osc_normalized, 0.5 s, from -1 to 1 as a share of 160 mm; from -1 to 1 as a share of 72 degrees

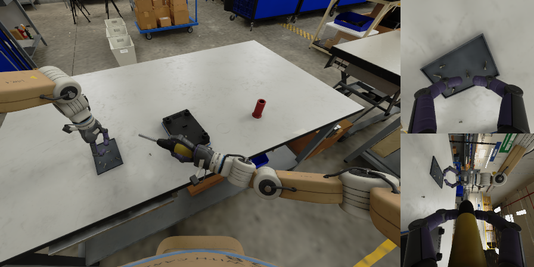R 403 102 156, 38 92 3, -1 -3 100, 23, tips 0 -21 129, 0 18 130. L 475 384 28, 0 0 -100, 100 10 0, 17, tips 0 17 130, 0 -16 131. Base. Head 0 50. Camera 102 1 575, 64 0 -77, 0 -100 0

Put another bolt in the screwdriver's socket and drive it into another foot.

[0.000, -0.002, 0.000, 0.000, 0.000, 0.000, 0.87, 0.000, 0.000, 0.000, 0.000, 0.000, 0.000, 0.004, -0.007, -0.095, -0.002, -0.002, 0.092, 1.00, 0.000, -0.111, -0.050, 0.000, 0.150, -0.080, 0.000, 0.000, 0.000, 0.000, 0.000]
